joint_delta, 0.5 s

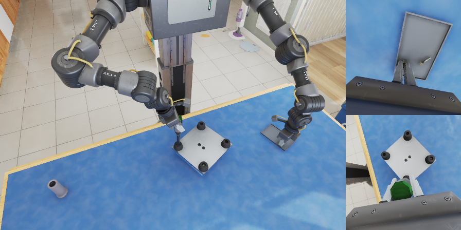R joints 71 42 -93 110 -57 -8 63, 458 -166 222, 2 42 -91, 100 -3 0, 32. L joints 58 19 -90 29 -58 -5 118, 577 340 15, 0 0 -100, -34 94 0, 5. Torso joints 899. Base. Camera 981 -349 929, -63 18 -75, 31 95 -2

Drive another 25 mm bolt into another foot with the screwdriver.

R490496498484508499485468 L498506504516500491506502 B500500500
